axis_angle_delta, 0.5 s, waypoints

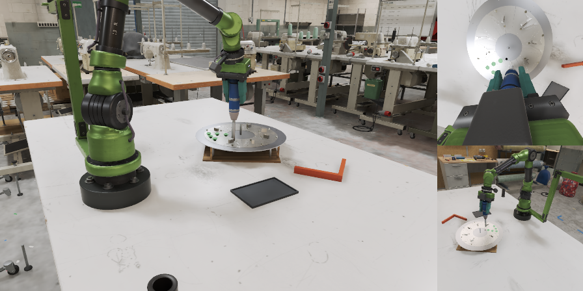R 403 55 191, 22 15 -96, 54 -84 -1, 37. Camera -172 -743 401, 51 79 -35, 84 -54 1

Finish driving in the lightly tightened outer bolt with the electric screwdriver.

position: 0.1 0.0 0.7; rotation: -0.28 -0.96 0.06 0.6; gripper: 0.0
